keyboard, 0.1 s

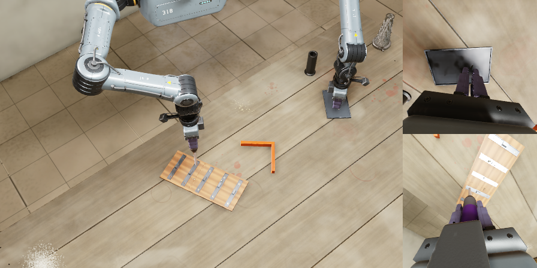R -127 1389 960, 1 100 0, 11 0 -99, 34. L 444 1531 1211, 2 100 -1, -24 -1 -97, 11. Base. Camera 1563, -6 81 58, 100 7 0

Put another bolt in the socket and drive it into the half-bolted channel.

R> x34 L> d2 r1 k1 q9 z3
